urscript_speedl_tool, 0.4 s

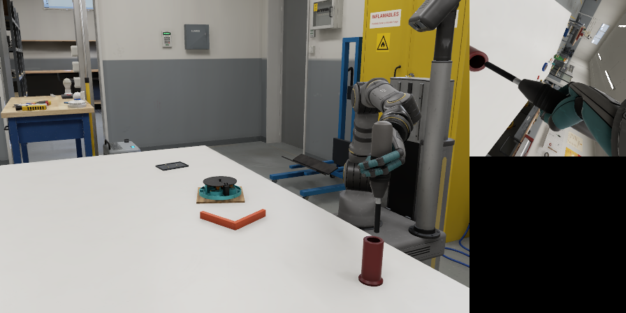R 241 214 770, -86 42 -29, 32 0 -95, 0, tips 13 38 100, 17 44 102, 4 35 100. Base. Camera 448, 0 23 97, 100 1 0

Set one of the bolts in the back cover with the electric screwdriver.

speedl(in_tool([-0.003, 0.000, -0.001, 0.00, 0.00, 0.00]), a=5)
rq_move(255)
set_thumb([0.000, 0.000, 0.000])
set_index([0.000, 0.000, 0.000])
set_middle([0.000, 0.000, 0.000])
set_base([0.000, 0.000, 0.000])
